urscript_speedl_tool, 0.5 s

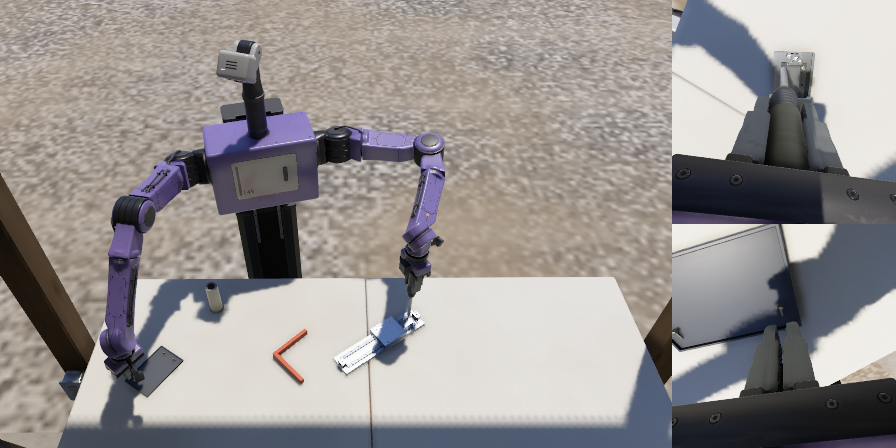R -630 1444 872, -16 98 13, -61 0 -80, 8. L 212 1311 1085, 0 100 0, 44 0 -90, 29. Base. Camera 1486, -1 70 72, 100 2 0

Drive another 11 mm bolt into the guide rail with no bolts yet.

speedl(in_tool([0.000, 0.000, 0.000, 0.00, 0.00, 0.00]), a=5) # right
rq_move(231) # right
speedl(in_tool([0.000, -0.001, 0.017, 0.00, 0.00, 0.00]), a=5) # left
rq_move(254) # left
set_base([0.000, 0.000, 0.000])
